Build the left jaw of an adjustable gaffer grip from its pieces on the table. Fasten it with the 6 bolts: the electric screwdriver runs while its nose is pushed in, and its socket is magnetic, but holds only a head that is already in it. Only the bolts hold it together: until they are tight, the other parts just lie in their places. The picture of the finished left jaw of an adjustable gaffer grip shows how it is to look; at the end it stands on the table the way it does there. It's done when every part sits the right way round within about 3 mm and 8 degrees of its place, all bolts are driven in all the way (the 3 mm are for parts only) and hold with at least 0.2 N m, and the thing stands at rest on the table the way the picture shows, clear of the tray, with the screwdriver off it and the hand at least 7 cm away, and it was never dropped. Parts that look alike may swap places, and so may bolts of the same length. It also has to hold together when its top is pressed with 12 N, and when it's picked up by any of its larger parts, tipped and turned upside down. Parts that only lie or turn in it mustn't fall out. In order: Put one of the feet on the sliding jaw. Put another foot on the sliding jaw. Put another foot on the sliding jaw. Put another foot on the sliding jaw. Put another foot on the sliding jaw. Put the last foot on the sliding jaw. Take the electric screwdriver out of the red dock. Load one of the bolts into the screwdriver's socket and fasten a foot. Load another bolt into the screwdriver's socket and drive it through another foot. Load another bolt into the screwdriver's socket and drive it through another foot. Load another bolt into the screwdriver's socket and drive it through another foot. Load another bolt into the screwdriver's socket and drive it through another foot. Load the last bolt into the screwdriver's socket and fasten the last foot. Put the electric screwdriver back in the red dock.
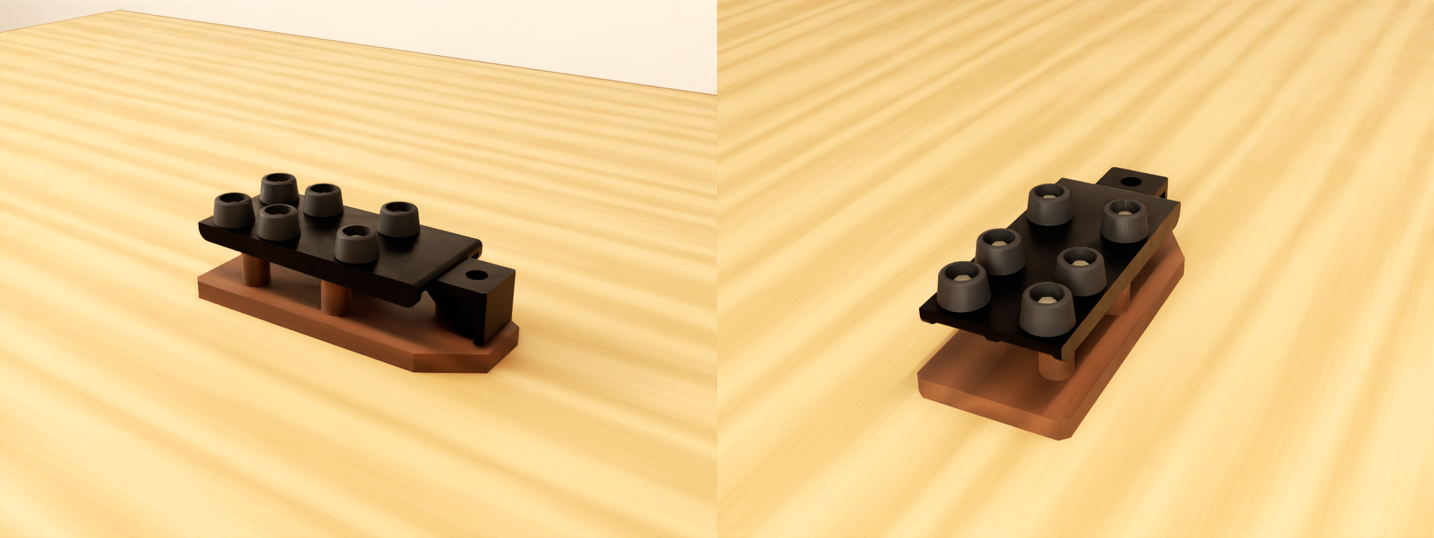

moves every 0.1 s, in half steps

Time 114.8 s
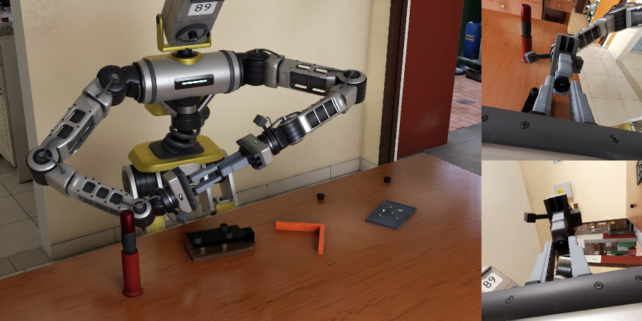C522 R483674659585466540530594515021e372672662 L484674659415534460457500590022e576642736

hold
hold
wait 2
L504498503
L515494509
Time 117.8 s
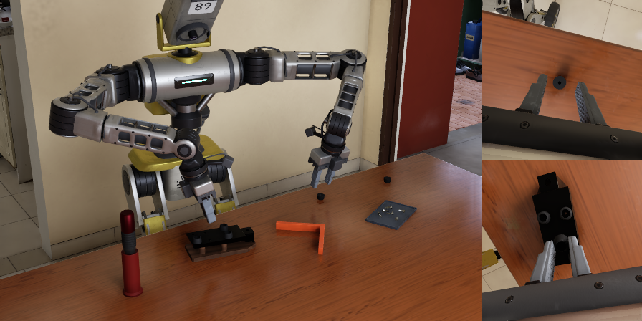C522 R479701643520598510539502408021e397632643 L556714725483595526583500556042e581637777

R494512489477464532500 L500502498
R496524489485476524500
R500532488493488513500
R502532492
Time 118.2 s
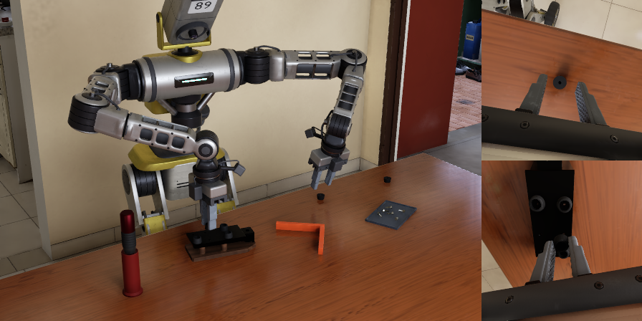C522 R478706641500600501556500417021e408630643 L556715725483595525583500556042e581636776

R501524496
R500512500500500500500
R500504500
R500500500
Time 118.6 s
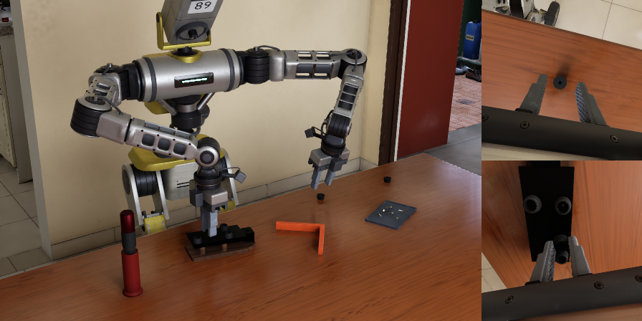C522 R478709640500600500556500417021e409632643 L556715725483595525583500556042e581636776

hold
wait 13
R500504500
R498512498
R498518498
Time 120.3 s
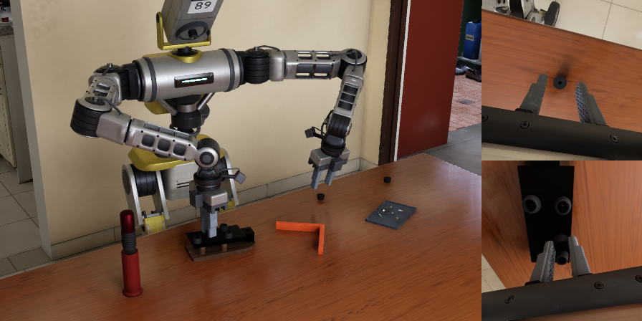C522 R478710640500600500556500417021e409633643 L556715725483595525583500556042e581636776

R498518498
R500514500
hold
R500504500500500500515
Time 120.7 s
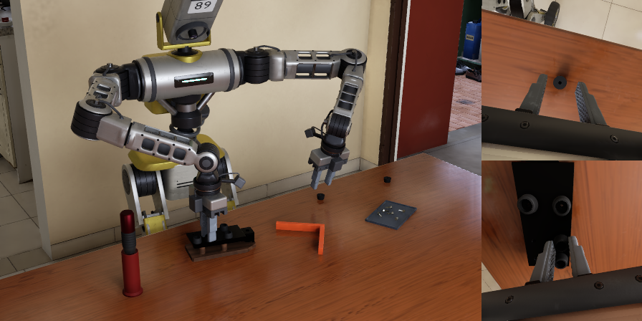C522 R478712640500600500556500417021e409634643 L556714725483595525583500556042e581636776

R500504500500500500507
hold
hold
hold
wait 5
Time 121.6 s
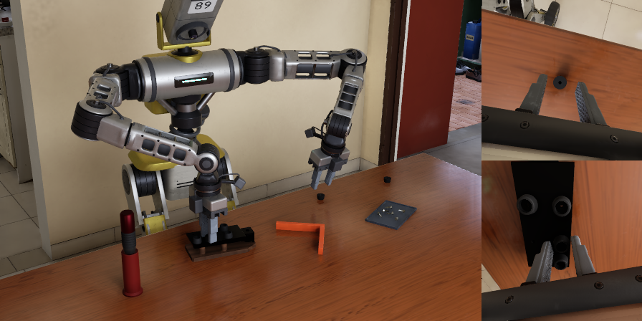C522 R478713640500600500556500417028e410634643 L556715725483595525583500556042e581636776

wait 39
L500502500
L500512500
L500524500
L500532500
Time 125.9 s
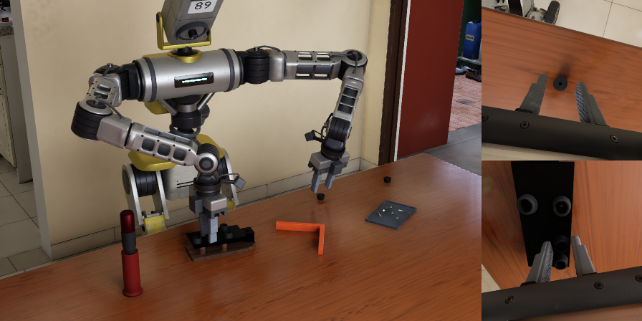C522 R478713640500600500556500417028e410634643 L556718725483595525583500556042e581637775

L498532498
L500526498
L500518500
hold
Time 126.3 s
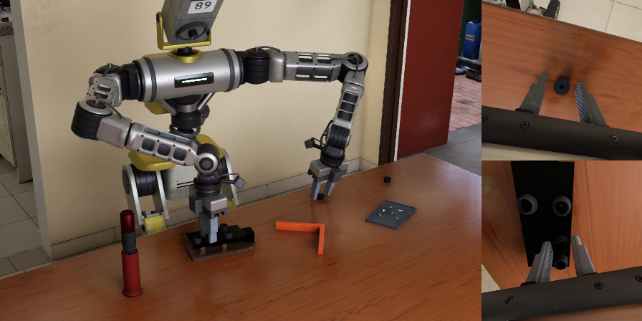C522 R478713640500600500556500417028e410634643 L556723725483595525583500556042e582639773

hold
L500500500500500500476
hold
hold
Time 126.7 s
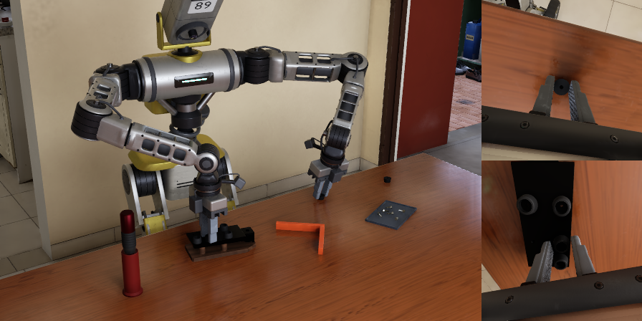C522 R478713640500600500556500417028e410634643 L556723725483595525583500556022e582639773

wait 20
R500498500 L500498500
R500484502 L500486498
R502470502500500500514 L498472498
R505458505503498496500 L491462492498498502500
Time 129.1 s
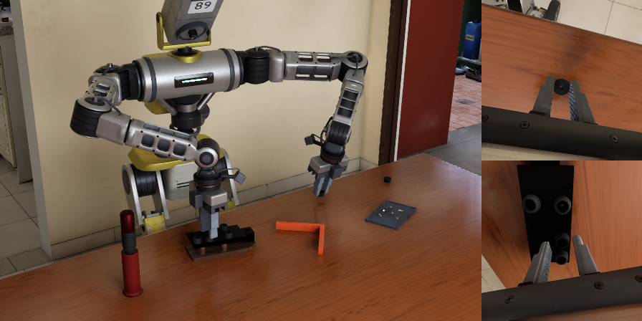C522 R478708640500600501556500417042e409633643 L556719724483595525583500556022e582638774

R510454510507498493500 L481456482495498507500
R513464515522496482500 L464454463486496520500
R517478520539494469500 L449452447476494530500
R519482520546492460500 L441450438473492534500
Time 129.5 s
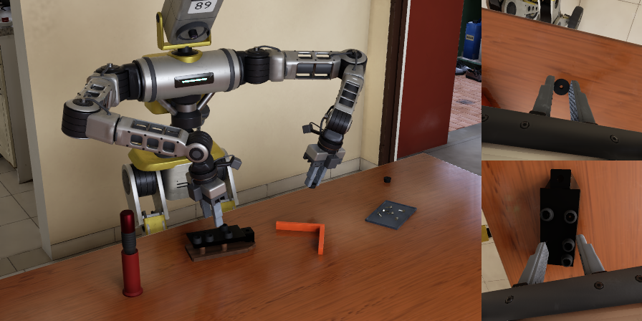C522 R481701644517596521560507420042e403633643 L547709715467594512579521558022e581637776

R520478522547492458500 L437450435473492534500
R520476522545492456500 L434448432471490535500
R520476522545492456500 L430444431468490537500
R520474522545492456500 L432444432468490537500e502496492
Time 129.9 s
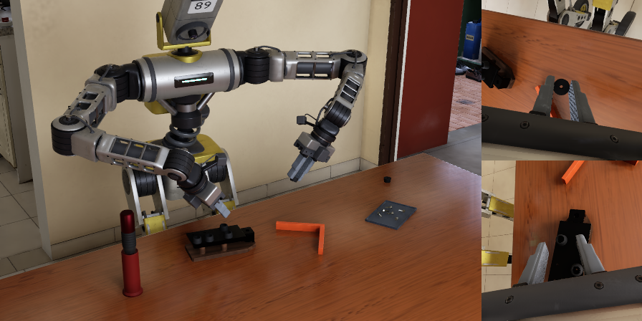C522 R486696649543574552568512427042e395644644 L532697701444582490566552555022e582637775

R522472523544494453500 L434446432469490535500
R520470522544496453500 L434444432467490534500
R516470521544496453500 L434442432467490534500
R517468520544496453500 L438440433467490532500
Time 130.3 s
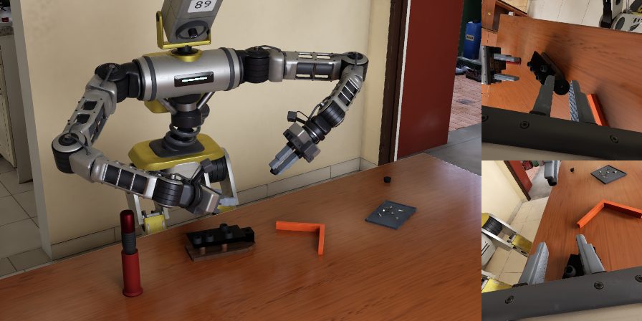C522 R490689653560535572574510433042e394657648 L518685686427560468545578543022e582637771

R517468518544496453500 L442442434469488533500
R515470515544498453500 L444446440470488531500e501516472
R512472512542500453500e526558523 L449454445472490527500
R508474510541500455500 L456472453482494519500
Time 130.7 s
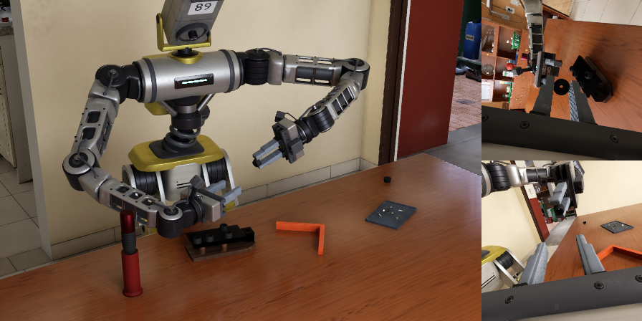C522 R492682656563488576577503436042e399671652 L506674673420536452524593528022e582641765

R510474510537502458500 L465490459492496509500
R517480520525502474500 L475504471
R523476527512500488500 L483506480
R521480527
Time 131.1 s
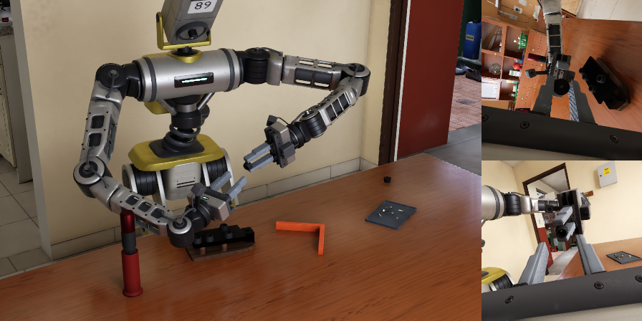C522 R496678660560466572577500436042e404678657 L501674668420533451522594527022e581642757

R517488520 L498504498
R508496510500500500500
R503500505
hold
hold
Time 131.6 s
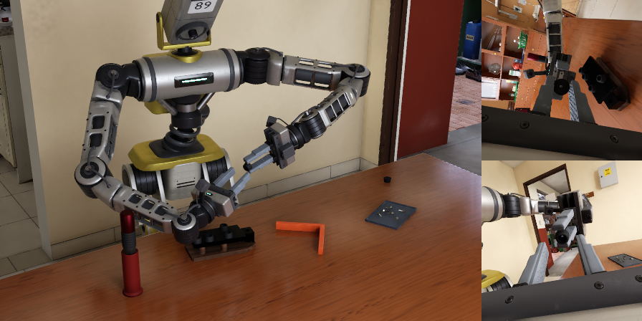C522 R498677662560466572577500436042e404679657 L501674667420533451522594527022e581643756

hold
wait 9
R505498505
R512496512
R515494517
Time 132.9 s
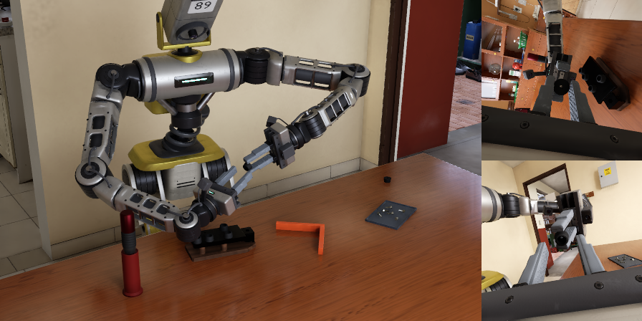C522 R500676664560466572577500436042e405679658 L501674667420533451522594527022e581643756

R515492517
R513494515
R510494512
R505496507
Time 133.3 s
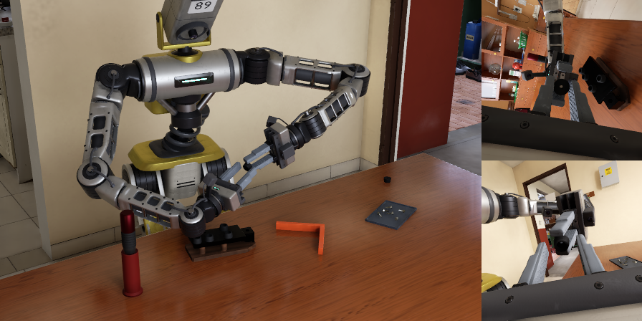C522 R502675667560466572577500436042e406679658 L501674667420533451522594527022e581643756

hold
hold
R500500500500500500475
hold
hold
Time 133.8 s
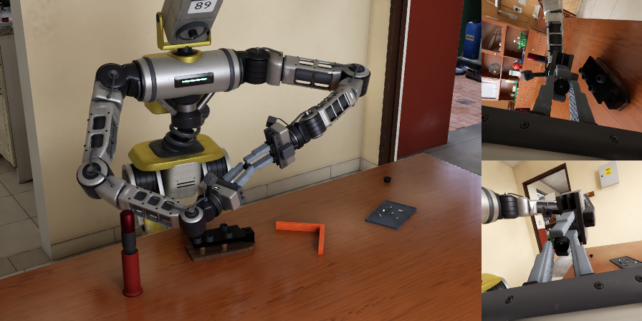C522 R502675667560466572577500436021e405679658 L501674667420533451522594527022e581643756

hold
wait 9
L500500500500500500520
hold
hold
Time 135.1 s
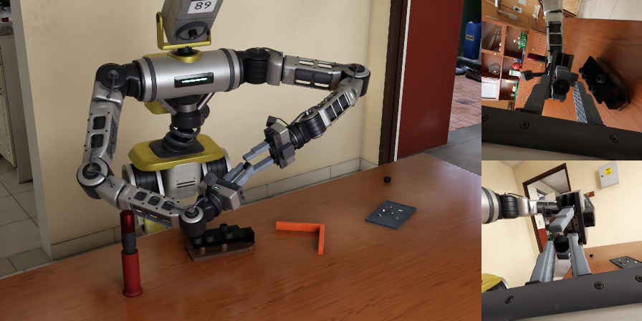C522 R502675667560466572577500436021e405679658 L501674667420533451522594527042e581643756

hold
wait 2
L502498502
L508494512
R498500498 L520490522
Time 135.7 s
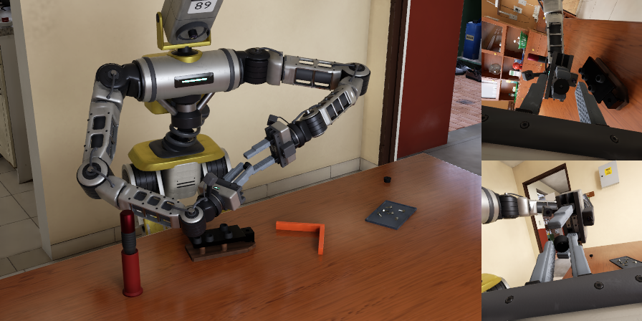C522 R502675667560466572577500436021e405679658 L503673669420533451522594527042e581642757

R490506490 L532492535
R481512482498500500500 L540498544504500499500
R478518479485502503500 L551508551517496495500
R475520483468504506500 L565520555530492492500
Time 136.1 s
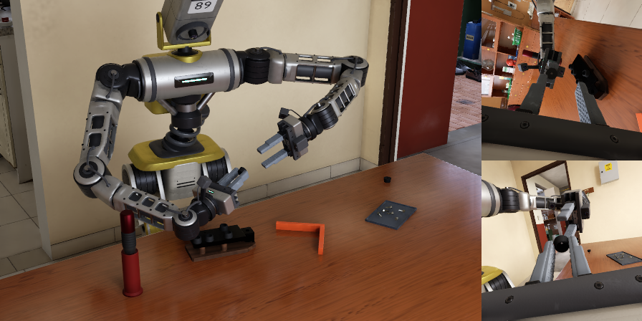C522 R498678663561472574577497436021e404678657 L513674679422539452524590535042e582640770

R474526487451504509500 L576530560536488491500
R476530489440504513500e459448472 L584534561537486489500
R474532489436502514500 L587534564537486489500
R468534486437498512500 L585530565535486488500
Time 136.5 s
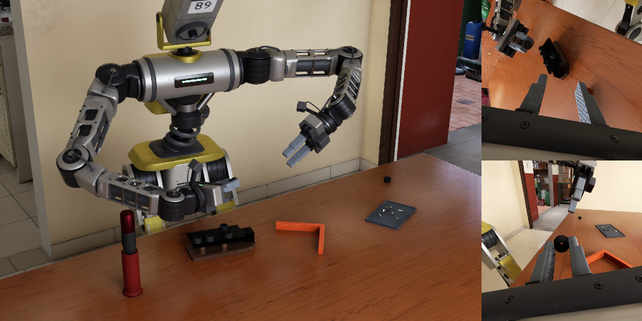C522 R492684661563512576576476440021e395669652 L531681693430558457525576560042e579636785

R468534486438494513500 L584530563533484488500
R470530484438490515500 L584532563535482486500
R470530484438488516500 L583536565536480484500
R469530484438486516500 L585536565534478484500
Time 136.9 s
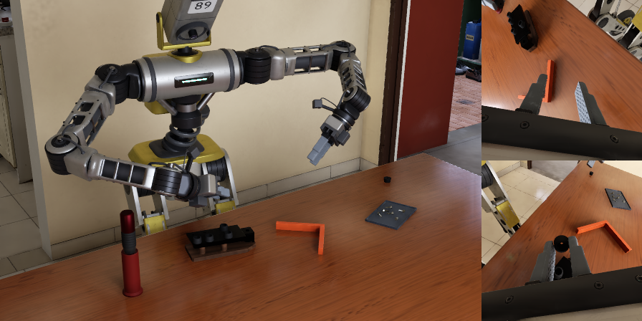C522 R486691657554552566584461462021e390658649 L549688707443574465522555580042e575634796

R467528483440482517500 L585532565534476484500
R467526483441478519500 L585530565532476484500
R467526481443476522500 L585532567530476483500e484500528
R465526479445476522500e506456489 L585532567530474481500
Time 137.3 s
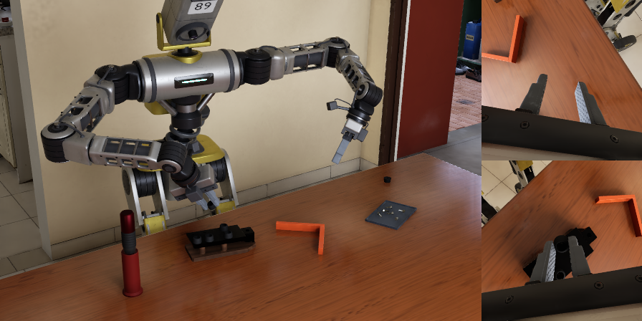C522 R478697654535583543593464494021e388650647 L567695721458587474510533594042e572633803

R463524479448474525500 L585530565528472481500e488498520
R461522478450472527500 L587526566526472481500
R465522481452472529500 L589528568524474480500
R471518482456474528500 L589526568522474480500
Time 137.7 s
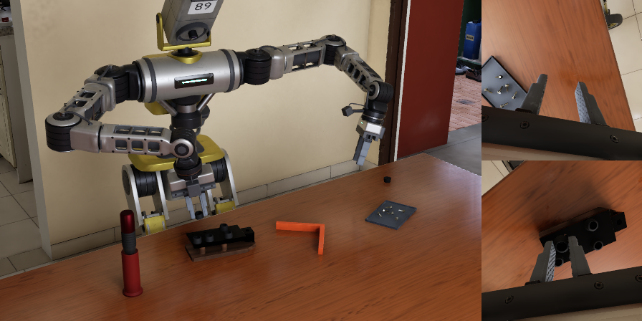C522 R471702649511598514596486523021e392642645 L586701736475596485494514599042e569632807

R476522485467478522500 L587528566520474479500
R480528488479486516500 L583528565520472479500
R487530491488492508500 L582526561521472478500e497502504
R496528497 L579524556517474477500
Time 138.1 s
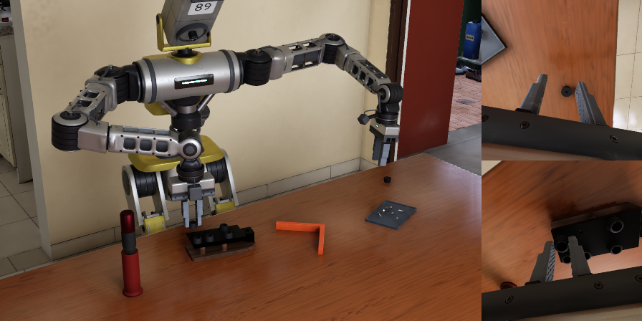C522 R467708647500600500594500533021e395642644 L605707750493600496475502597042e568631808

R500516502 L561530544512480482500
L537536532508488489500
L517534516
L507528505500498498500
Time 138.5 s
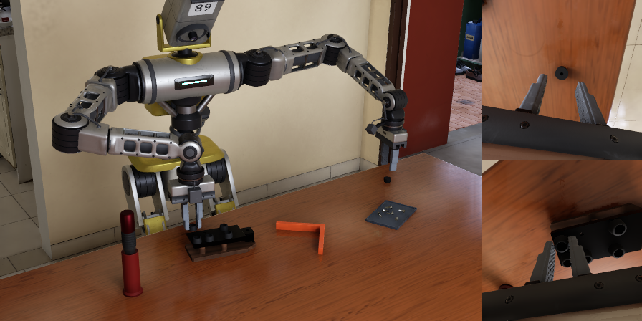C522 R467709647500600500594500533021e396643644 L612713755500600500467500595042e569632807

L502516500
hold
hold
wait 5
R500502500
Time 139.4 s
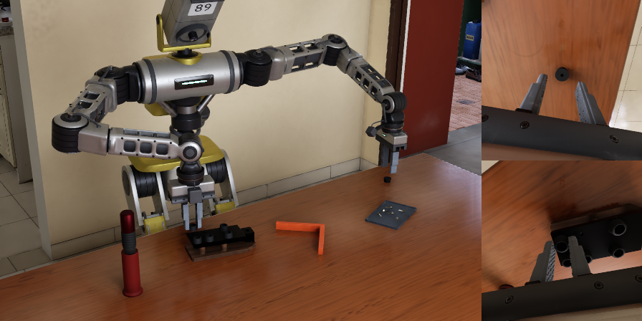C522 R467709647500600500594500533021e396643644 L612715755500600500467500594042e569632806

hold
hold
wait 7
R500506498
R500516498
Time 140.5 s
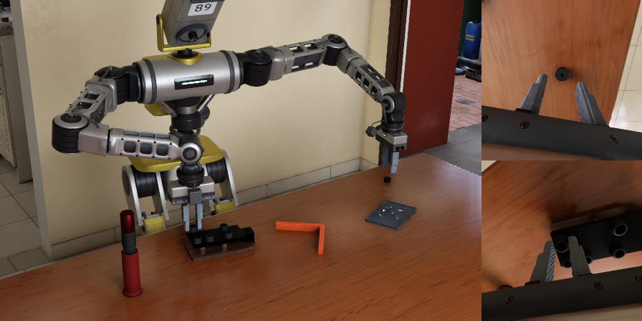C522 R467710647500600500594500533021e396643644 L612715755500600500467500594042e569632806

R500520498
R498516500
R498508500
R500504500500500502515
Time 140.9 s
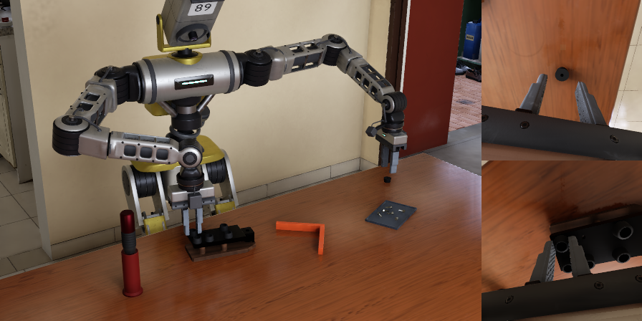C522 R467712647500600500594500533021e396644644 L612715755500600500467500594042e569632806

R500504500500500502507
hold
hold
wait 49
L500502500
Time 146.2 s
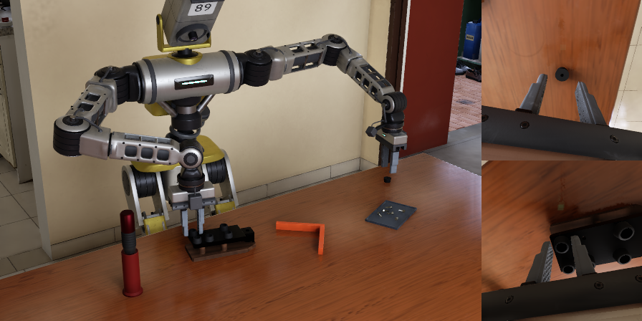C522 R467713647500600500594500533028e396645644 L612715755500600500467500594042e569632806

L498512500
L498524502
L500532500
L502532500
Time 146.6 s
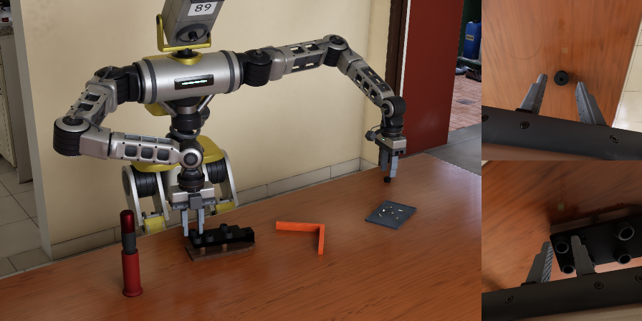C522 R467713647500600500594500533028e396645644 L612719755500600500467500594042e570632805

L500526500
L498518500
hold
L500502500
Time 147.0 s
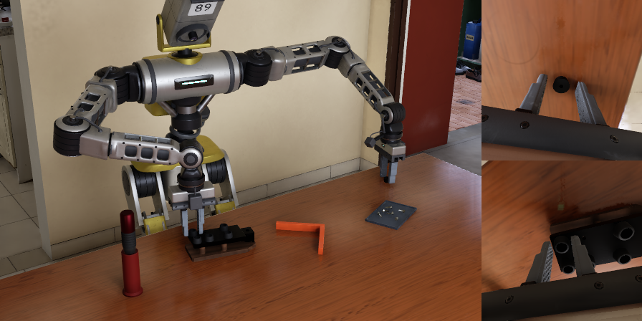C522 R467713647500600500594500533028e396645644 L612723756500600500467500594042e571633804

L500500500500500500476
hold
hold
hold
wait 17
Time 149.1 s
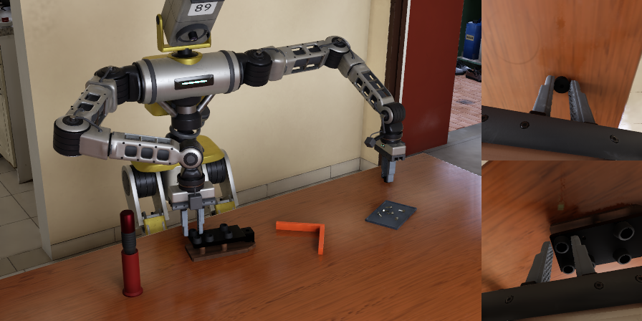C522 R467713647500600500594500533028e396645644 L612723756500600500467500594022e571633804

R500496500 L500496498
R500488500 L500482498
R500476500 L497468495
R504464503 L484458487497498506500
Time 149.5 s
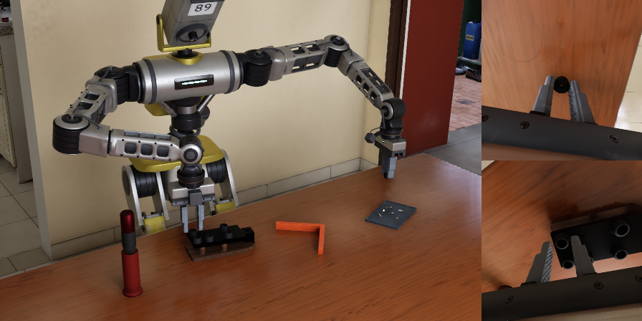C522 R467709647500600500594500533028e396643644 L611719755500600500467500594022e571632805

R509460506503502496514 L470456474493492515500
R517462507506506491500 L450462456488486530500
R522468512509512483500 L432466440486480542500
R533468519515516474500 L422464432485478546500
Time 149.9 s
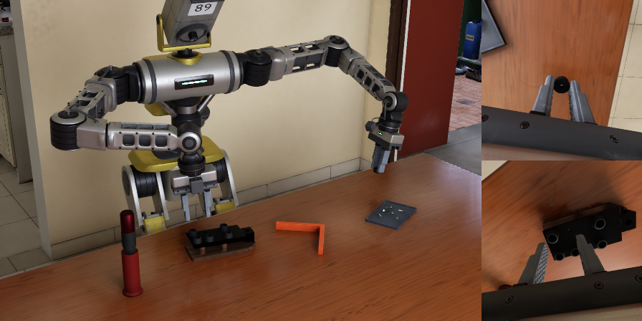C522 R471701649509599505596490527042e395641644 L599710744477597490456499590022e571632804

R542466524519520467500 L416462431485478548500
R551462530521522465500 L416462429487480546500
R553460531525522466500 L420464428489482547500
R552460528527520466500 L420464430490482551500
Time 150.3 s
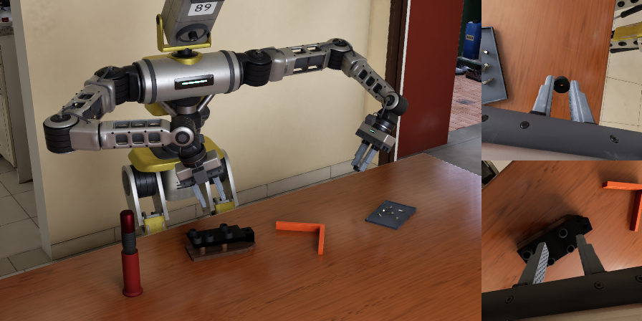C522 R482693655535592517593463507042e391644645 L581702729448582476445489583022e573634801

R548462528527520466500 L422464432491480555500
R547462530528520469500 L420468431493482556500
R548462528528518469500 L420472431493484556500
R546462527530518469500 L422470430495486556500
